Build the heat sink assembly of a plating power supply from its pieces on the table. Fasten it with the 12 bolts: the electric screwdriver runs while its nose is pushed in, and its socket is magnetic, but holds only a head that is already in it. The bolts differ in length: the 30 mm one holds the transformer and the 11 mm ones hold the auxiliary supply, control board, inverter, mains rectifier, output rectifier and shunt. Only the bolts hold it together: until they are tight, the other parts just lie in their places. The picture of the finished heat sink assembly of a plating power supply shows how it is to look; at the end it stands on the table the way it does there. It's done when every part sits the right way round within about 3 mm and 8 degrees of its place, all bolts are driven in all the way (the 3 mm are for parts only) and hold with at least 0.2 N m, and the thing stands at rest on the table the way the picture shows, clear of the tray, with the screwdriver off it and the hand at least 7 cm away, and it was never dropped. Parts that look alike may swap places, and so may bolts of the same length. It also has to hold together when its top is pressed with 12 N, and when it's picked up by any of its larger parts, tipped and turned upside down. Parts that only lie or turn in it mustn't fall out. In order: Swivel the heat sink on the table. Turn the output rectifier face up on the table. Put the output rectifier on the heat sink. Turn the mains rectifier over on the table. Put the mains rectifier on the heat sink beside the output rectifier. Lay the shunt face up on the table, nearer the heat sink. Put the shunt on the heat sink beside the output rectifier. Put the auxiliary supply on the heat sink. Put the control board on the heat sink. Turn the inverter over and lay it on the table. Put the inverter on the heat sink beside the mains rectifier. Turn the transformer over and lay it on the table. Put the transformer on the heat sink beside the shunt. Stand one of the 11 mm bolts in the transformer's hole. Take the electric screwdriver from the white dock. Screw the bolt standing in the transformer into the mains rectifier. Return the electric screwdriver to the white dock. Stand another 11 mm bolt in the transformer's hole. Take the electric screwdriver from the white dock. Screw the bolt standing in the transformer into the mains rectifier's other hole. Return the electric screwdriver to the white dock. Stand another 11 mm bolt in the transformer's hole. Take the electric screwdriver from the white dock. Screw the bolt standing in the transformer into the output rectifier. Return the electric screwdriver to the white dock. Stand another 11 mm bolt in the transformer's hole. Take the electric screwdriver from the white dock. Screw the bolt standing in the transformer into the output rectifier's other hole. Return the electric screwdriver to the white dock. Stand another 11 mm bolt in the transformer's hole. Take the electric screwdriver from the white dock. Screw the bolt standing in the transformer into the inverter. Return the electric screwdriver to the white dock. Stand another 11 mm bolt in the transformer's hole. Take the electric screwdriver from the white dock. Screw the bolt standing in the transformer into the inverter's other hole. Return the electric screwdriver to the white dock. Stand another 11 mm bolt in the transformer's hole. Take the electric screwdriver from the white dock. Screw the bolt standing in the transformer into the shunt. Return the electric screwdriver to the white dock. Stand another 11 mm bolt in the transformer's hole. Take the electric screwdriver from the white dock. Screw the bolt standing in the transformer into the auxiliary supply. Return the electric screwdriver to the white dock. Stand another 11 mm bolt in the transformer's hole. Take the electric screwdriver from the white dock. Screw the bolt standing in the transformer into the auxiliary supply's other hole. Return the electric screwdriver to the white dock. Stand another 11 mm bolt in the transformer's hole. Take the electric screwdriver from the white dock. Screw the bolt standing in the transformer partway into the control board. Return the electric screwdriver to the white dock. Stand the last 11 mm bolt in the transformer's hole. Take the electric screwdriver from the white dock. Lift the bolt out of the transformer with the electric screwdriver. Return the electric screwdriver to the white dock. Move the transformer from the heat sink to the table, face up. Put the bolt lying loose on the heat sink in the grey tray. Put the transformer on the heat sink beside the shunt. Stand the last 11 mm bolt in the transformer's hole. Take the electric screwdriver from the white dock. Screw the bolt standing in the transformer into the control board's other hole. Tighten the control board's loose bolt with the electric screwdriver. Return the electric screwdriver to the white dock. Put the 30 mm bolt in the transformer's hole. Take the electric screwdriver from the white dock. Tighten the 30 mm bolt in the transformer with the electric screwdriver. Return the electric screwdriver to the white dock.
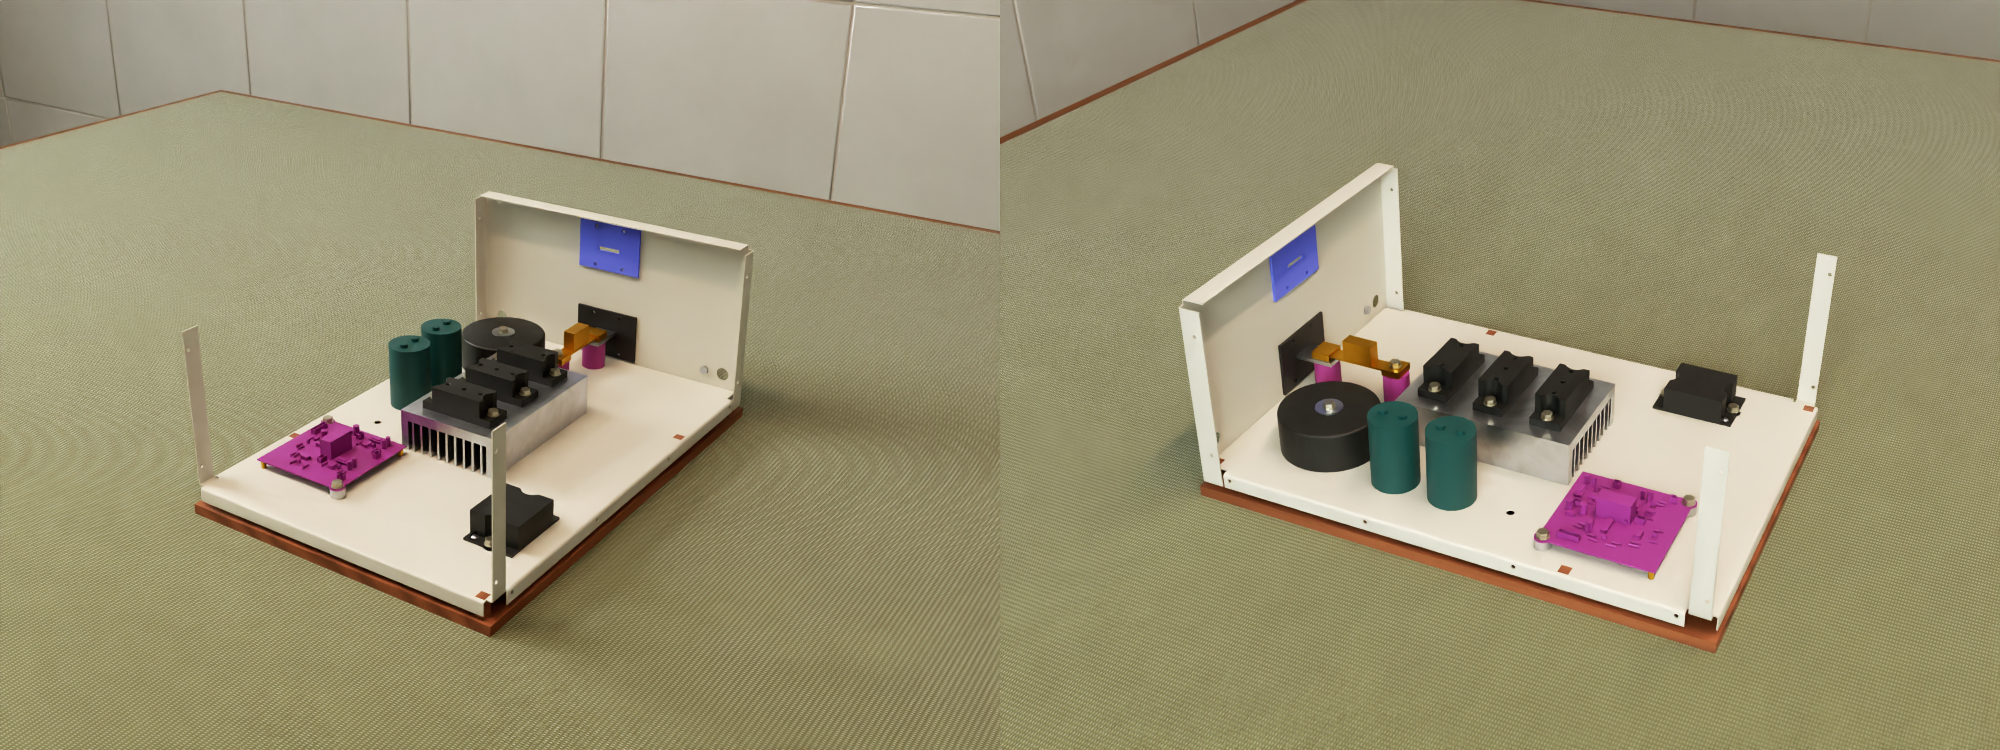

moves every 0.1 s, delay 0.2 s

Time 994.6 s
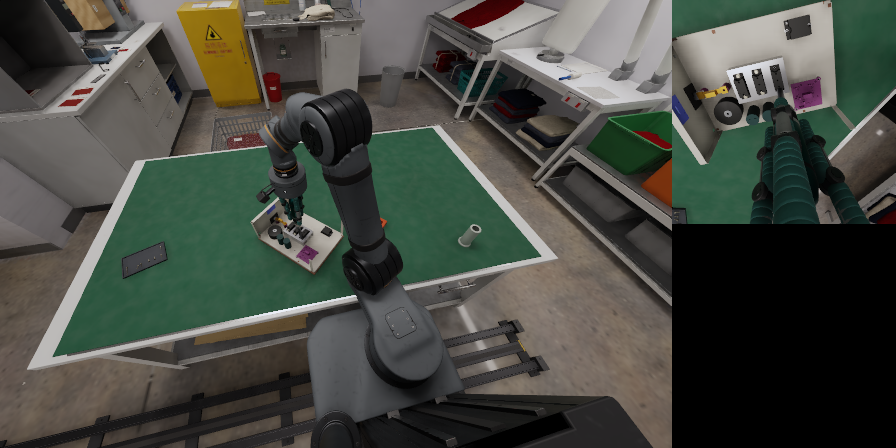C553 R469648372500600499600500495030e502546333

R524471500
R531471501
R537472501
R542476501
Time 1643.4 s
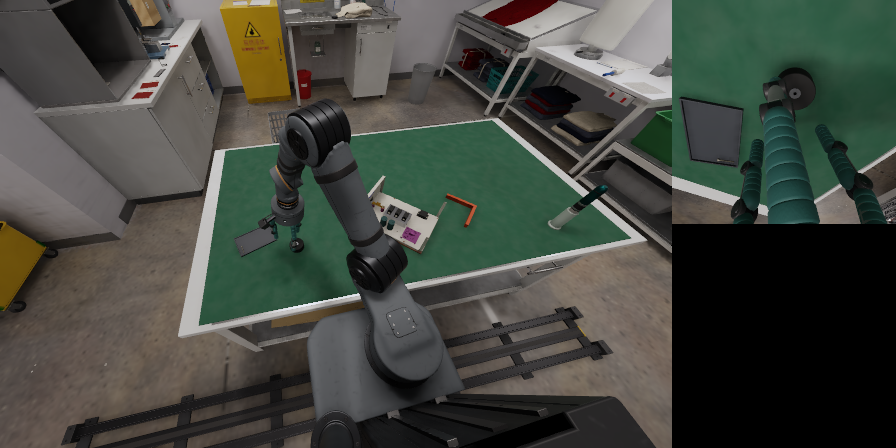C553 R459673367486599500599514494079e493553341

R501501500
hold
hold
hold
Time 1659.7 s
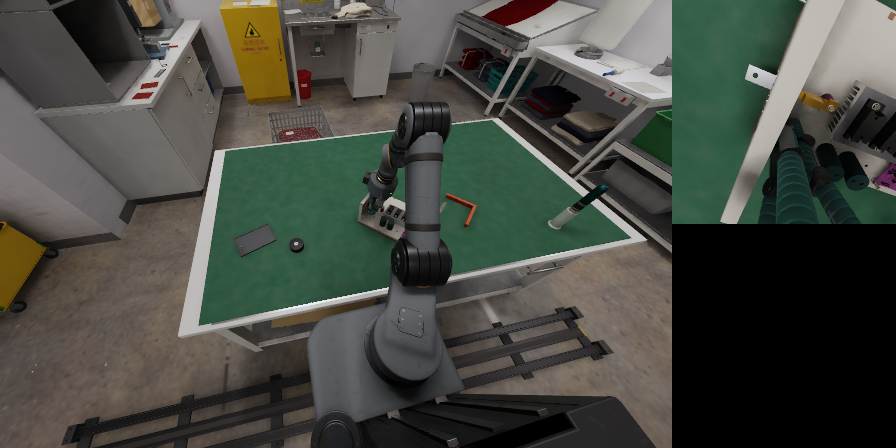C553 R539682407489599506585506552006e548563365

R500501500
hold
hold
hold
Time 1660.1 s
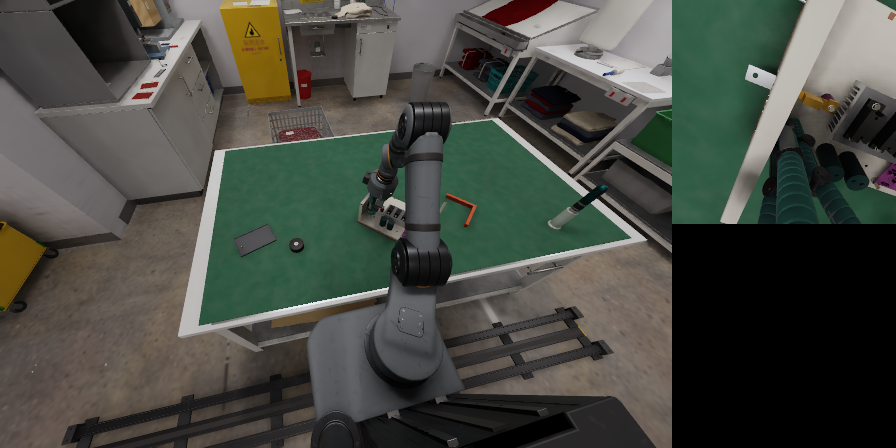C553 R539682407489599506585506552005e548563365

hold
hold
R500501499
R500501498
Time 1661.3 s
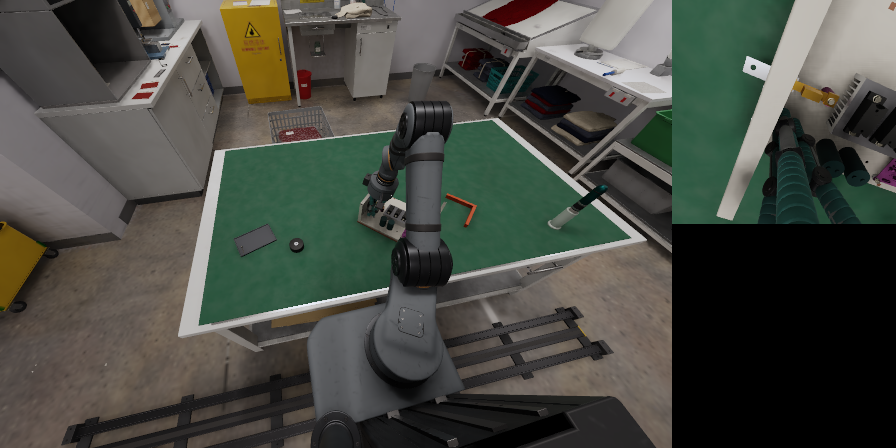C553 R539682404489599507585506552006e548562364

R500501496
R500501496
R500500497
R500500497
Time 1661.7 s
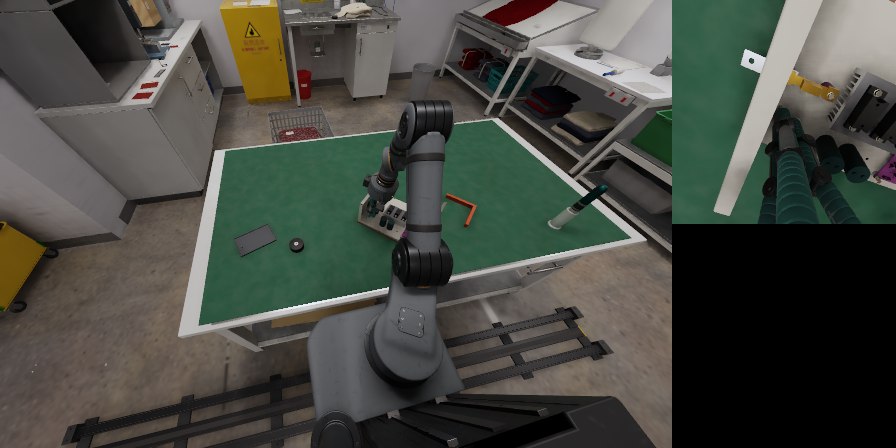C553 R539683403489599507585506552006e548562363

R500501497
R500501497
R500501497
R500501497
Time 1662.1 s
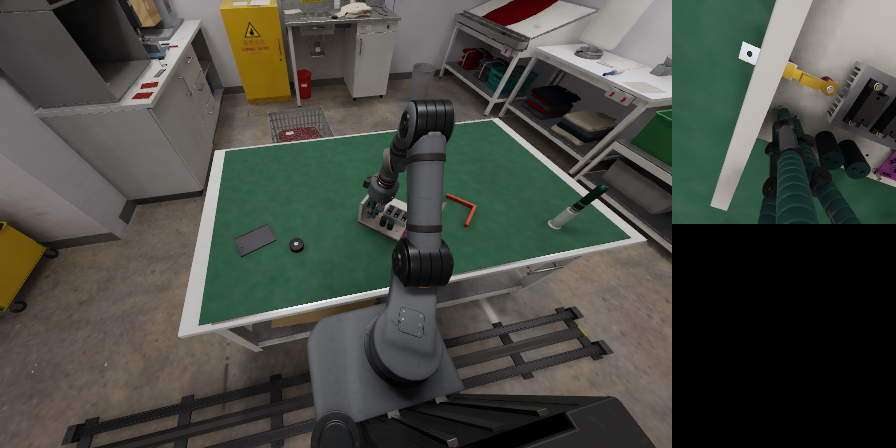C553 R539682402489599507585506552006e548561363

R500501496
R500501496
R500501497
R500501497
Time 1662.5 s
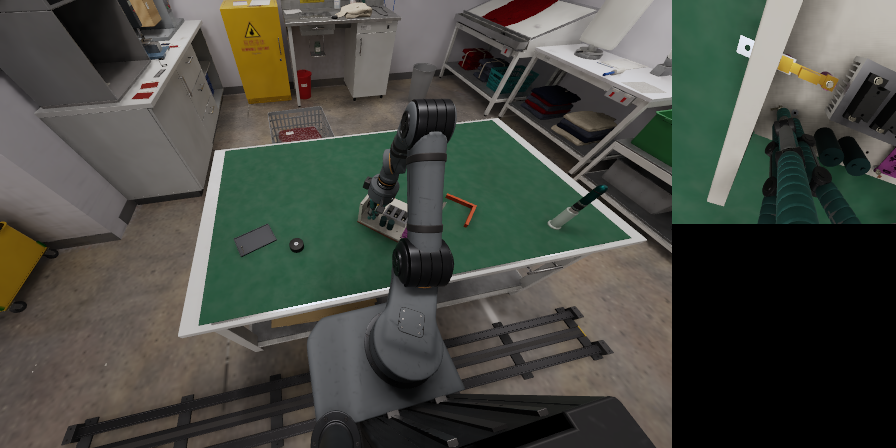C553 R539683400489599507585506552006e548560362

R500501497
R500501496
R500501496
R500499497
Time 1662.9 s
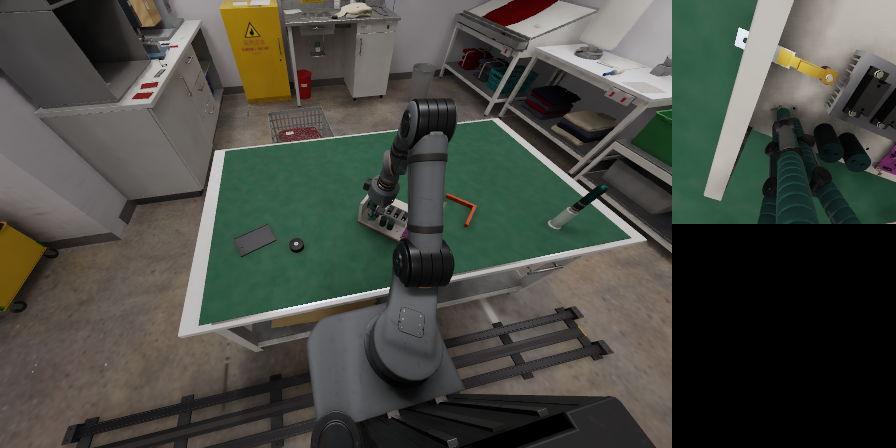C553 R539683399489599507585506553006e548560361

R500497499
R500495500
R500493500500500499522
R500491500
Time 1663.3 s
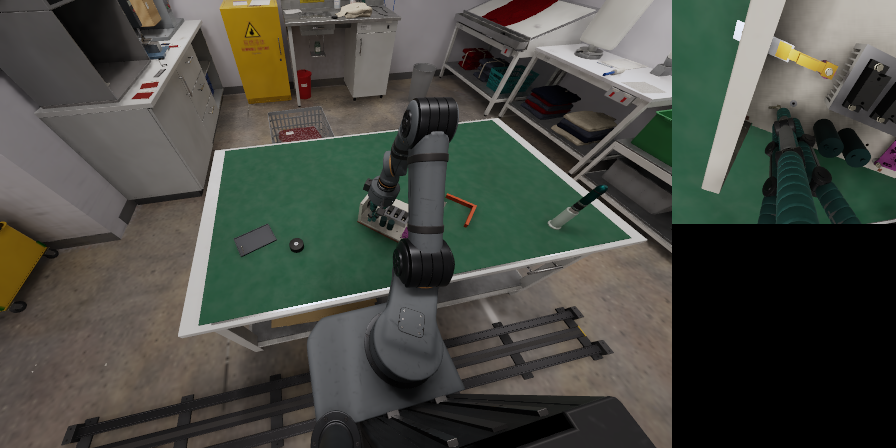C553 R539682397489599507585506553006e548559360

R499489500
R500490500
R500493500
R500497500
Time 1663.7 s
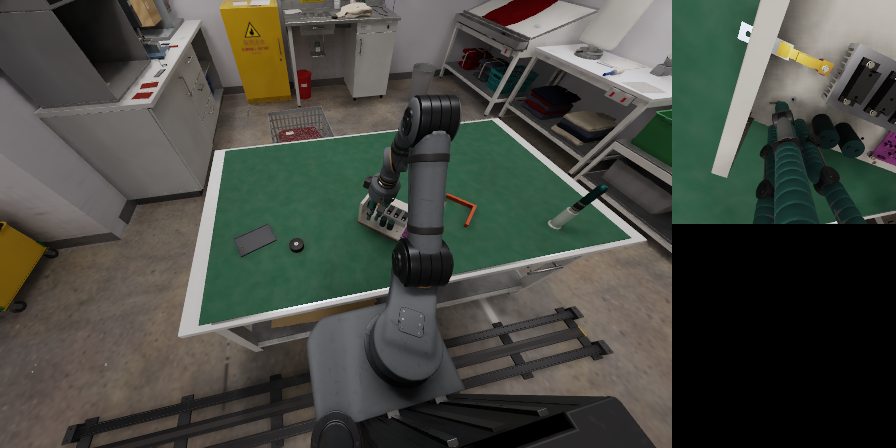C553 R539678397490599507585505553025e548557358

hold
R500500500
hold
hold
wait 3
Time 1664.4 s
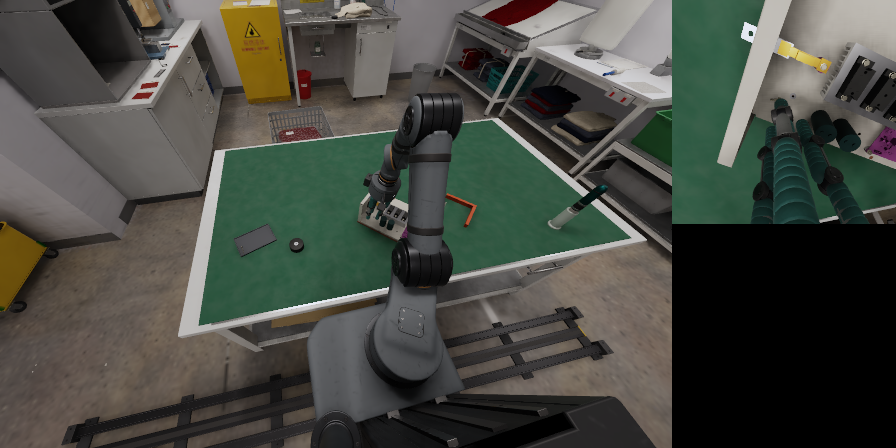C553 R539676397490599507585505553028e548556357

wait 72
R500500501500499500480
R499501501499497499500
R498502502499494497500
R497504503498492496500
R497504504498491496500
R498504504498491496500
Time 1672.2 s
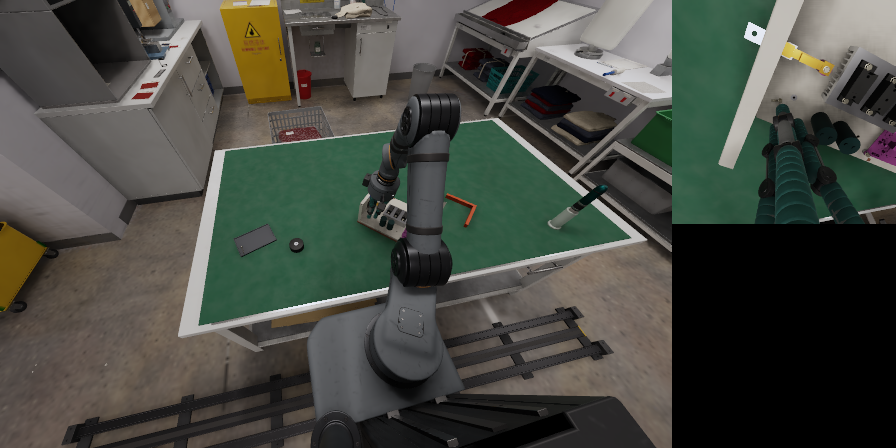C553 R539677398491599505582504557010e546556358

R499505502499494497500
R499505501500497498500
R499505500500499499500
R499504500
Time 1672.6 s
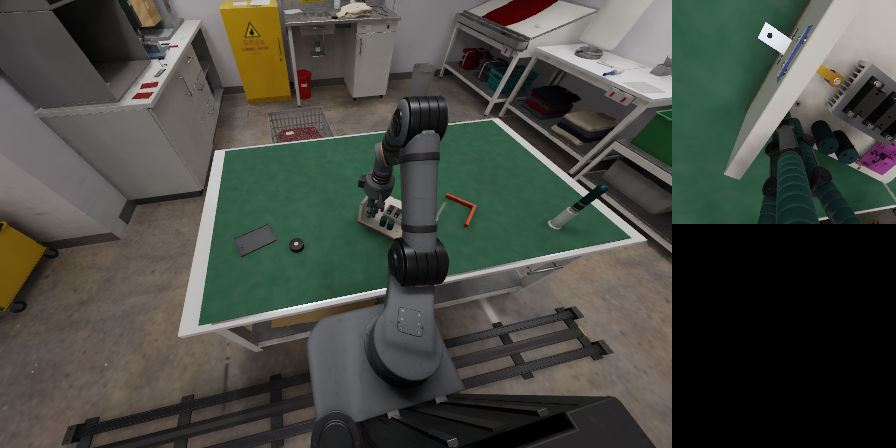C553 R538679399496600502575502566005e543559361

R500504501
R500503500
R500502500
hold
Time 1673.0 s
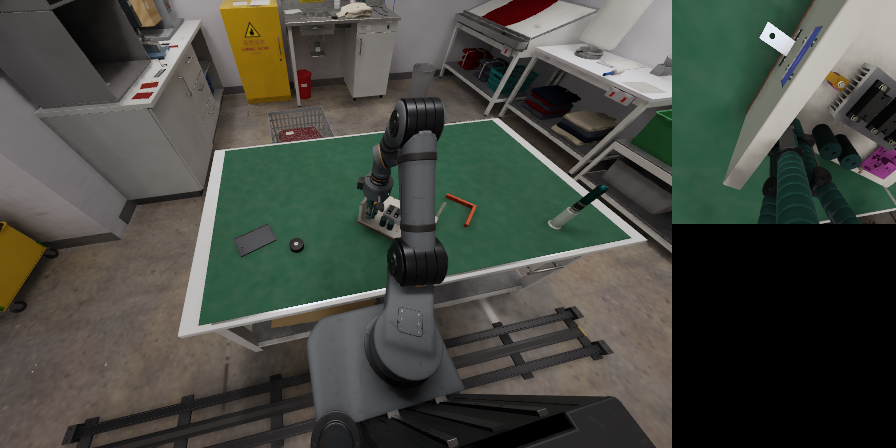C553 R538681399497600501575501567006e542560362

hold
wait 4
R500501500
hold
R500501500
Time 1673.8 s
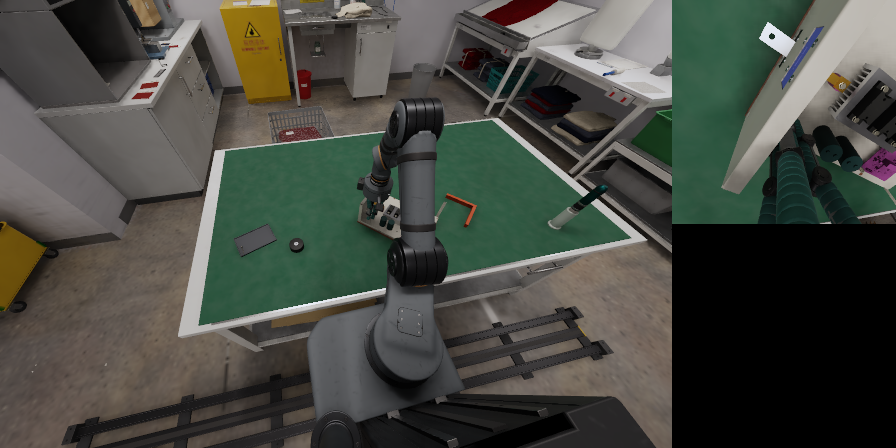C553 R538681399497600501575501567005e542560362

R500501500
R500502500
hold
R500501500
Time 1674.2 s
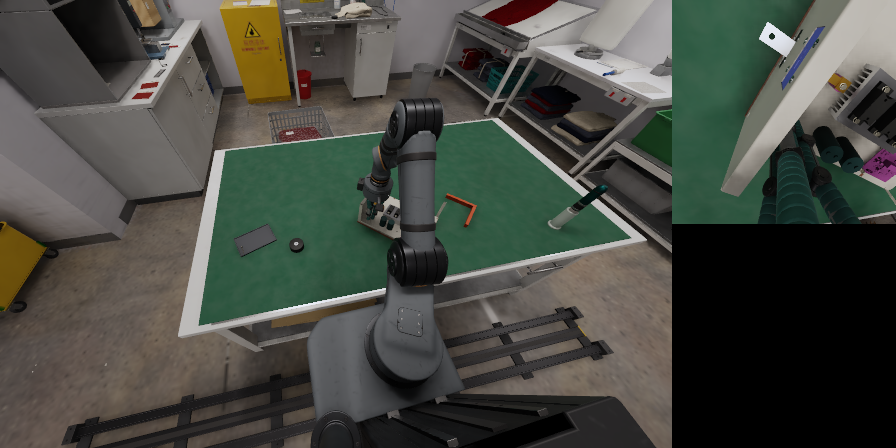C553 R538682399497600501575501567006e542561363

R500501500
hold
R500501500
hold
R500500500
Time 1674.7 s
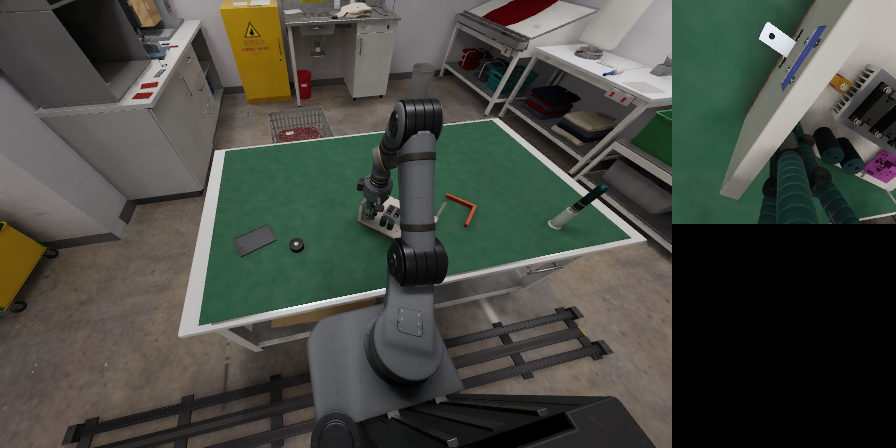C553 R538682399497600502575501567005e542561363

hold
hold
hold
hold
hold
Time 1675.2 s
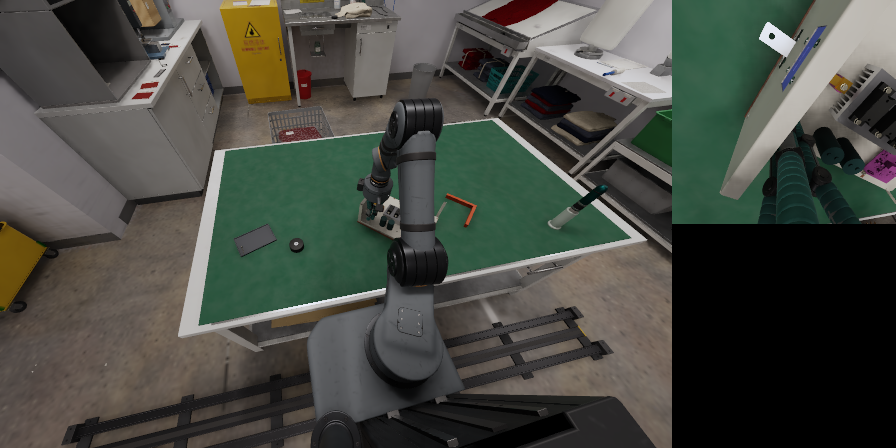C553 R538682399497600501575501567005e542561363

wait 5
R500501500
hold
hold
hold
hold
R501501500
hold
R502501499
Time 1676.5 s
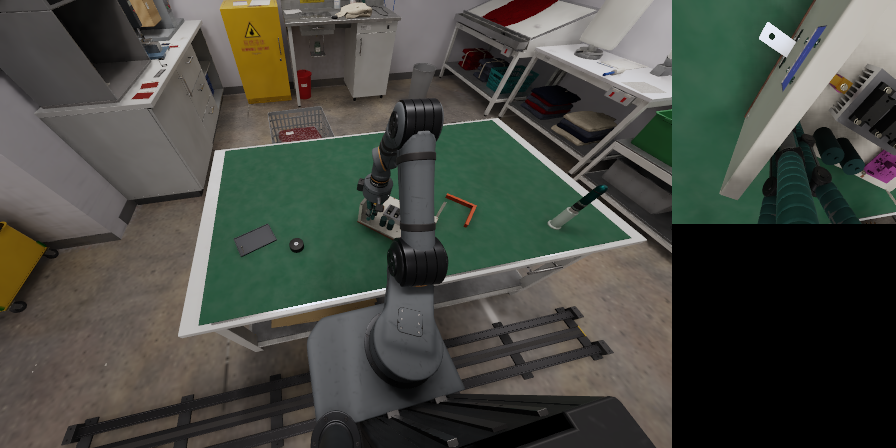C553 R538682399497600502575501567005e542561363

R502501499
R502501499
R502501499
R503501499
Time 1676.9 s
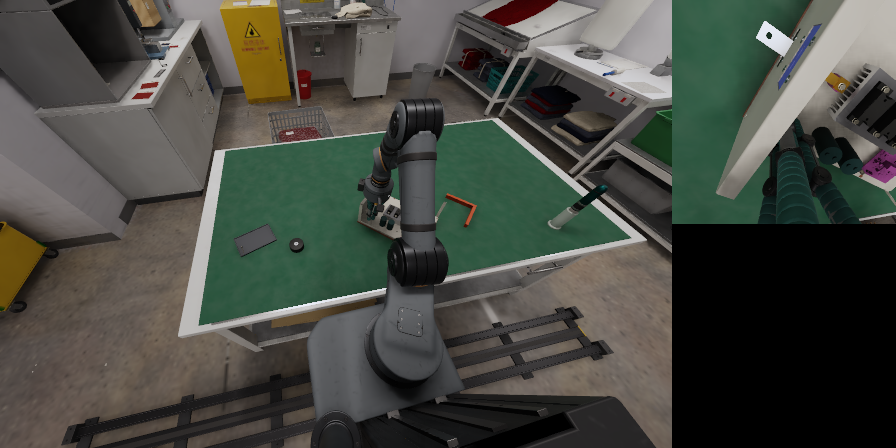C553 R538682399497600502575501567005e543561363

R503501499
R503501498
R503501498
R503501498
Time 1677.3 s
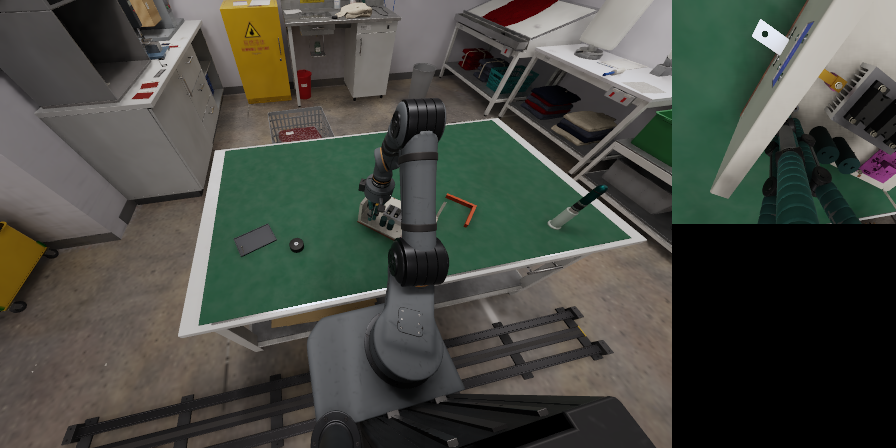C553 R539682399497600502574501567005e544561363

R503501499
R502500499
R501497499
R500494500
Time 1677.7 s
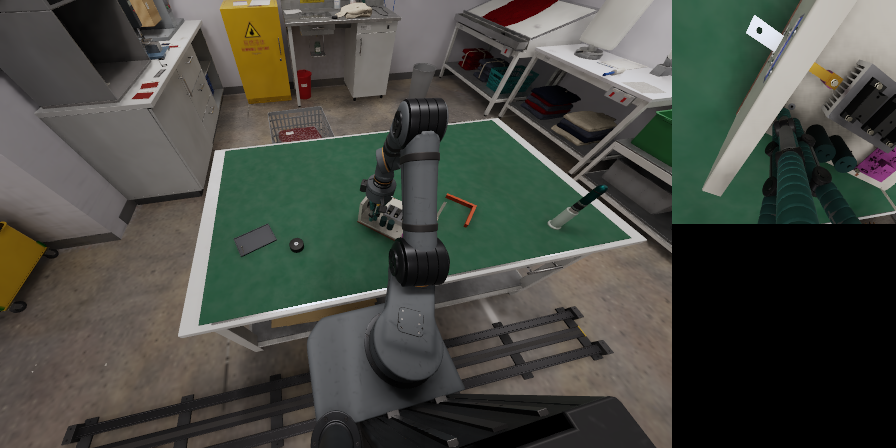C553 R540682398497600502575501567005e544560362

R500492501500499500526
R501493502500497500500
R502494503499495499500
R502497504499491498500
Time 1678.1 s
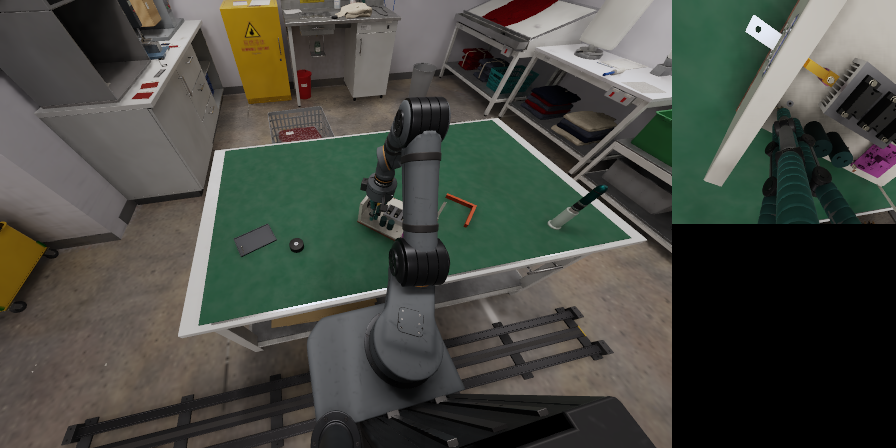C553 R541680398497600502574501567006e545559361

R502499505499489498500
R502500504499491499500
R503499504499494499500
R502500502500497499500
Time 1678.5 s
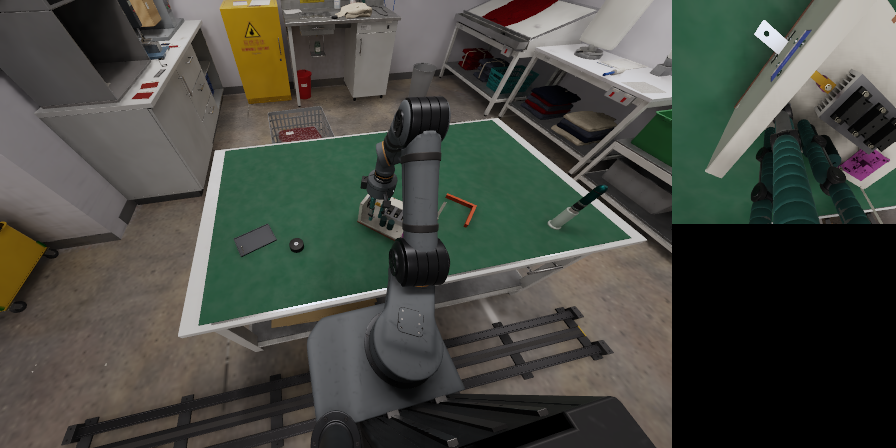C553 R542678400499600500565501576031e544559361

R500500501
hold
hold
hold
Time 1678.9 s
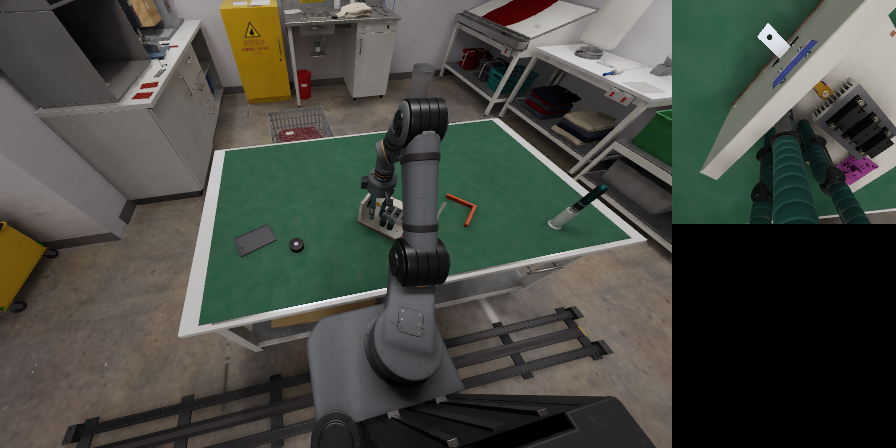C553 R542678401500600500561500579031e544560362

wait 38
R500500500500500500484
R500501500
R499503500500502500500
R498504500500503500500
R498505500500503500500
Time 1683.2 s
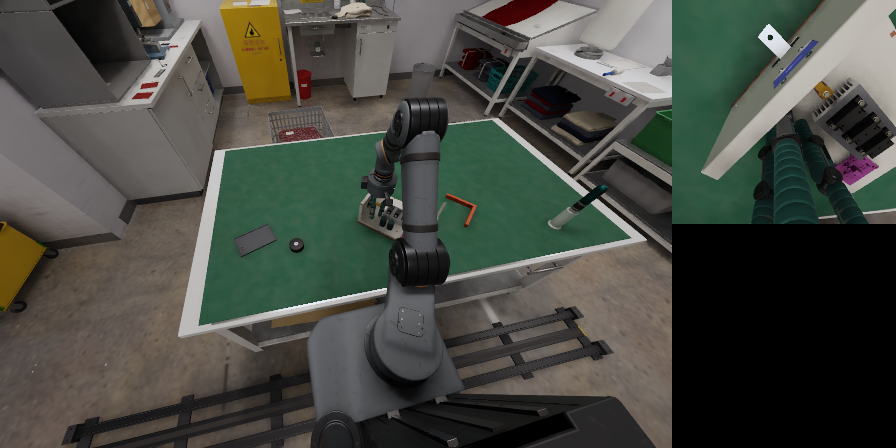C553 R542678401500600500561500579021e544560362

R498505500500503500500
R499504500500503500500
R499504500
R499505500
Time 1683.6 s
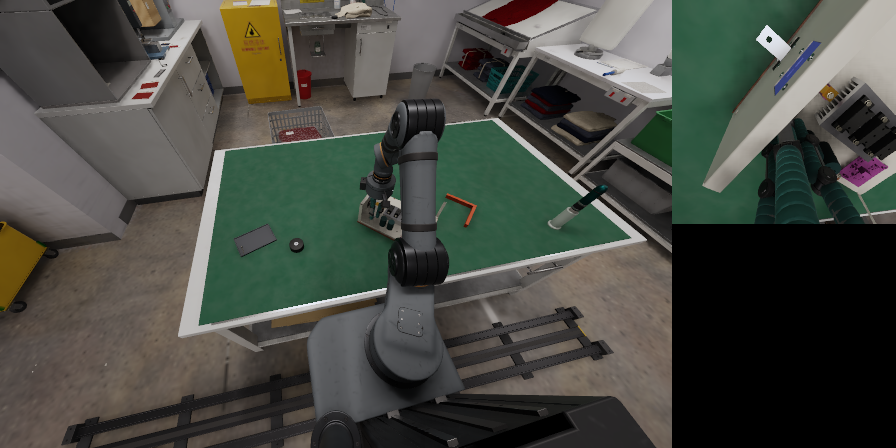C553 R541680401500600500565500576015e544561363

R499504500
R500503500
R500502500
R500502500
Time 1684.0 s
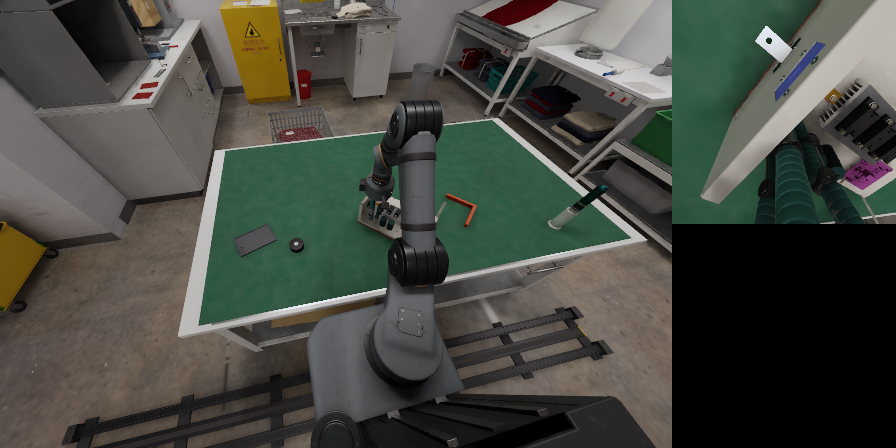C553 R541682401500600500566500575016e543562364

R500502500
R501502500
R501502500
R500502500
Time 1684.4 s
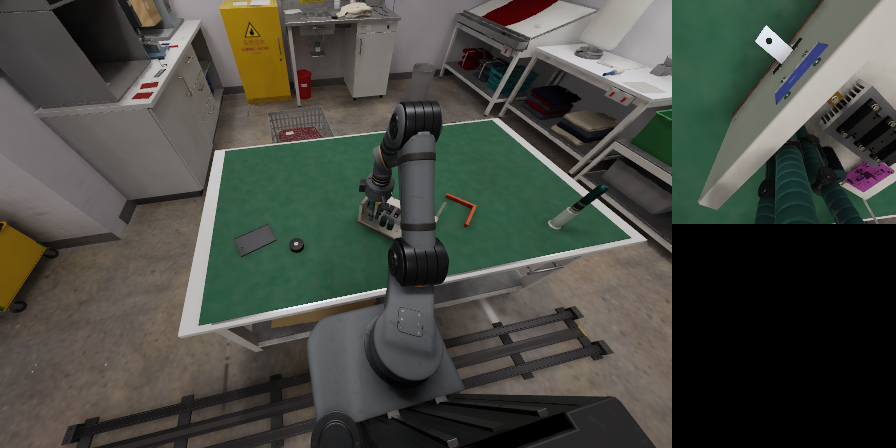C553 R541683401500600500566500575016e543563365

R500500500
hold
hold
hold
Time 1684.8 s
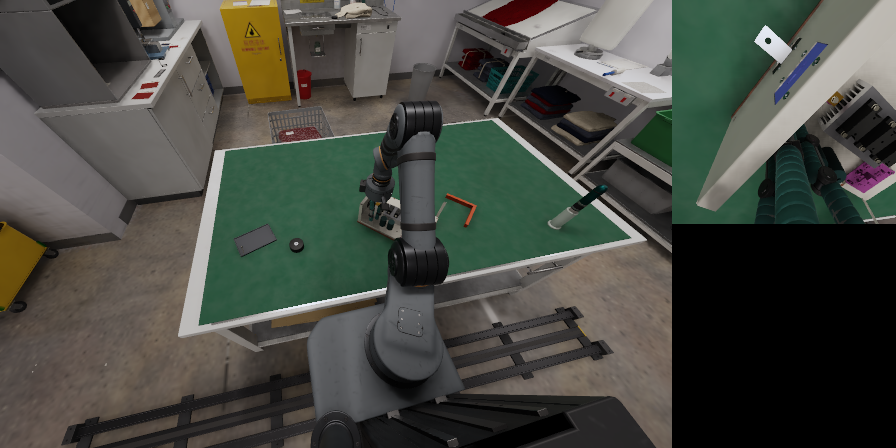C553 R541683401500600500566500575016e543563365

hold
hold
hold
hold
R500500500500500500484
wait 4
